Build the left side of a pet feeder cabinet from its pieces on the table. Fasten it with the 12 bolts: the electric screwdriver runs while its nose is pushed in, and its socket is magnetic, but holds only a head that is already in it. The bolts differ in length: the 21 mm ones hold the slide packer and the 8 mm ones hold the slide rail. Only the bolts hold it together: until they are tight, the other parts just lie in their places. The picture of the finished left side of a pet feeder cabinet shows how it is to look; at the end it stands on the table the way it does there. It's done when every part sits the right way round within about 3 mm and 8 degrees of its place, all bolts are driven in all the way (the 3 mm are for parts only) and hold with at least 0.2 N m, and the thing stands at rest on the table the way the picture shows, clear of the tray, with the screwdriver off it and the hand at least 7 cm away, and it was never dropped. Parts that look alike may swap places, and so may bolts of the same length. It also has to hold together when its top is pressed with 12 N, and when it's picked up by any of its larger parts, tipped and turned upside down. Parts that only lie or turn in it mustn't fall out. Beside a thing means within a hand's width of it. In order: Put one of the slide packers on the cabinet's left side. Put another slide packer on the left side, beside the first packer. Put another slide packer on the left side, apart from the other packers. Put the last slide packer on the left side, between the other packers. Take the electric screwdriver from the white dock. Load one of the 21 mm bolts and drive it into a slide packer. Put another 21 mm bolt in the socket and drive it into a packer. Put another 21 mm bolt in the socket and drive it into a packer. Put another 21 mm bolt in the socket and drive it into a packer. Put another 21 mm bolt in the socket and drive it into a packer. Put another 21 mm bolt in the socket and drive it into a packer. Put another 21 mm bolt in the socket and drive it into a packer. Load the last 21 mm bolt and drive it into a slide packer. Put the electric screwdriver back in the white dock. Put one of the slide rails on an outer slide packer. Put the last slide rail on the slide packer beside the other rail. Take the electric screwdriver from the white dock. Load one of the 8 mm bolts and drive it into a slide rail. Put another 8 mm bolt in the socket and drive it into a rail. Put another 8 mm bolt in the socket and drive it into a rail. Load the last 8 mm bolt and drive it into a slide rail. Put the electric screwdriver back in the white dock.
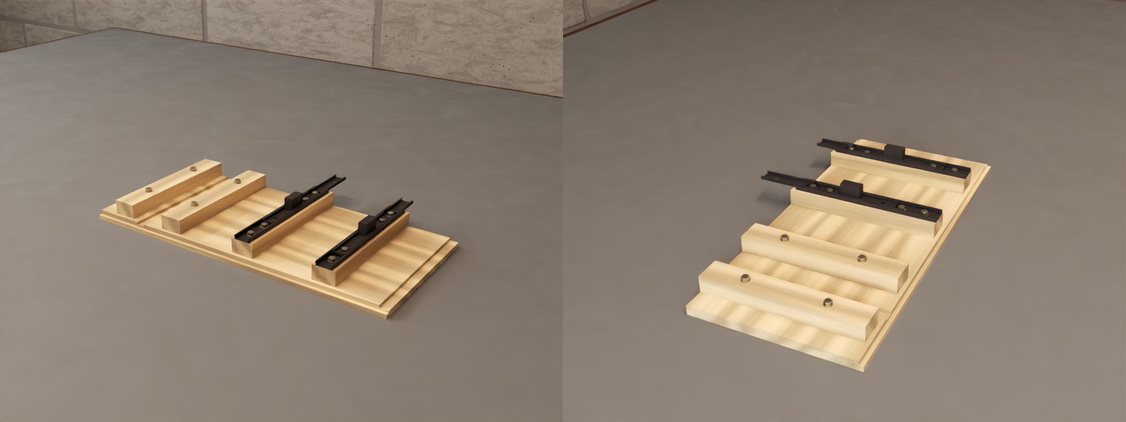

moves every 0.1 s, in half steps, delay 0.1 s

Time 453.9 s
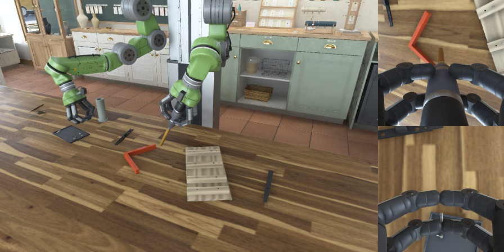C527 R392629514536590477462492408000t518493629i518506628m482507629r482493629e427570575 L485600456459588523580547462012t519514630i518487630m482489630r482514631e527559516

R515492510455424502500 L408482555503494500500
R513494510452426506500 L408482555503496500500e475516516
R511496509449430506500 L410482556504496501500
R511498509449430506500 L410482556503496500500
R506496505445432508500 L410480556502494501500
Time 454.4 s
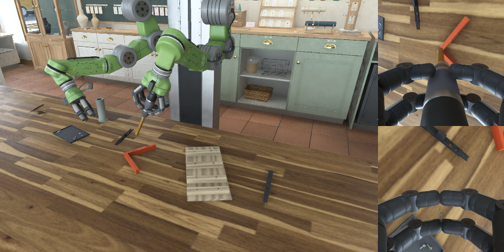C527 R396627516552580469531449419000t518493629i518506628m482507629r482493629e426574577 L459596471459588523582547467012t519514630i518487630m482489630r482514631e519563522

R506500505444434509500 L411482557502494501500
R506500502443436511500 L413482556502494501500
R505500497443436511500 L413480556503496500500
R505502494440438511500 L414482554503496500500
R503504492437440512500 L415482553502494501500
